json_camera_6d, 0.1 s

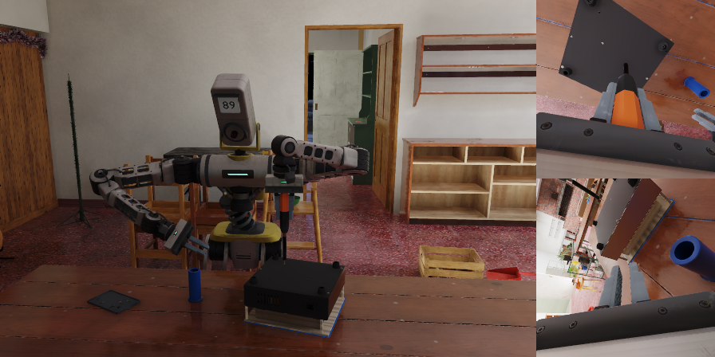R -215 238 1521, 90 41 -18, -44 79 -42, 13. L 49 110 1359, 1 98 21, -100 0 7, 27. Base. Camera 702, -1 -98 -21
{"right": {"position": [-0.215, 0.238, 1.521], "rotation": [0.032, -0.453, -0.891, -0.443, 0.793, -0.419], "gripper": 0.013}, "left": {"position": [0.049, 0.110, 1.359], "rotation": [-0.072, 0.212, -0.975, -0.997, -0.004, 0.073], "gripper": 0.027}, "base": [0.000, 0.000, 0.000]}

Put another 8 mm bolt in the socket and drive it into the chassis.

{"right": {"position": [-0.241, 0.244, 1.509], "rotation": [-0.048, -0.191, -0.980, -0.529, 0.838, -0.137], "gripper": 0.012}, "left": {"position": [0.079, 0.115, 1.328], "rotation": [-0.072, 0.209, -0.975, -0.997, -0.002, 0.073], "gripper": 0.008}, "base": [0.000, 0.000, 0.000]}
